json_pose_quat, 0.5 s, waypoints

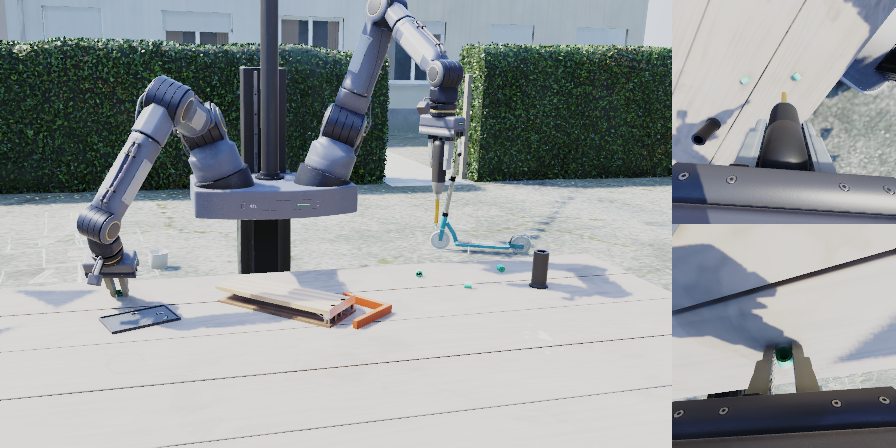R 362 -421 16, -52 11 -85, -20 -98 0, 17. L 375 371 304, 0 0 -100, -88 -47 0, 36. Base. Camera 1902 -309 538, -94 25 -23, 25 97 2
{"right": {"position": [0.362, -0.421, 0.016], "rotation": [0.028, -0.956, 0.097, 0.276], "gripper": 0.017}, "left": {"position": [0.375, 0.371, 0.304], "rotation": [0.001, 0.858, -0.514, -0.001], "gripper": 0.036}, "base": [0.000, 0.000, 0.000]}

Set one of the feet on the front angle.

{"right": {"position": [0.368, -0.402, 0.048], "rotation": [0.082, -0.958, 0.013, 0.275], "gripper": 0.010}, "left": {"position": [0.375, 0.370, 0.305], "rotation": [0.000, 0.858, -0.514, -0.001], "gripper": 0.020}}
